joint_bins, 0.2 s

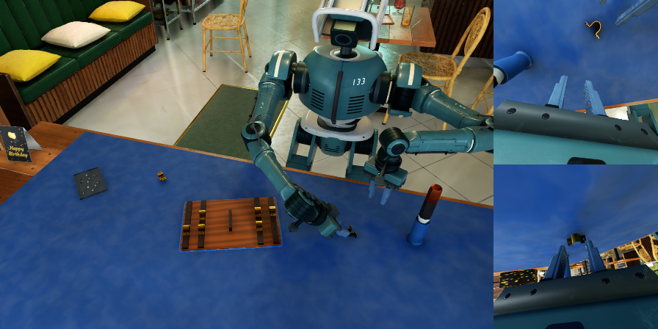R joints 76 2 -80 46 -61 82 93, 499 92 804, -41 58 -71, -82 -58 0, 34. L joints 92 49 -87 116 -87 94 43, 401 180 866, 0 0 -100, -42 -91 0, 30. Torso joints 271. Base. Camera 1258 72 1663, -72 -26 -64, -32 95 -3

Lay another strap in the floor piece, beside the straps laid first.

128 128 128 128 128 128 128 79 128 128 128 128 128 128 128 69 128 128 128 128
